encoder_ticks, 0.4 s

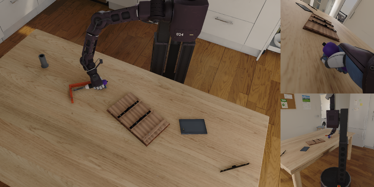R joints -37 73 -27 66 8 45 56, 195 -455 -4, 2 28 -96, 92 36 13, 0, tips 31 51 87, 16 29 63, 4 27 62, -8 23 58, -18 24 54. Torso joints 733. Base. Camera 1176 -297 1208, -62 5 -79, 1 100 6
1632,2874,1736,2800,2142,2562,2685,0,31,51,87,16,29,63,4,27,62,-8,23,58,-18,24,54,733,0,0,2048

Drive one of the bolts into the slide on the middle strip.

1628,2877,1739,2804,2146,2560,2682,0,29,61,81,16,38,42,5,39,48,-8,35,43,-16,34,38,733,0,0,2048
